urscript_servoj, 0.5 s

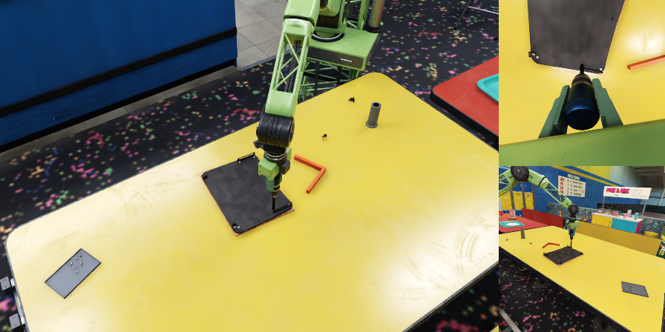R joints -9 53 73 -1 55 111, 1028 142 916, -1 -1 -100, -98 20 0, 36. Torso joints 630. Base. Camera 1854 472 1971, -61 -31 -73, -42 91 -3
servoj([-0.1493, 0.9251, 1.2675, -0.0168, 0.9550, 1.9319])
rq_move(167)
set_torso([0.630])
set_base([0.000, 0.000, 0.0000])

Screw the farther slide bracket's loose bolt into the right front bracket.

servoj([-0.1485, 0.9263, 1.2642, -0.0163, 0.9524, 1.6078])
rq_move(255)
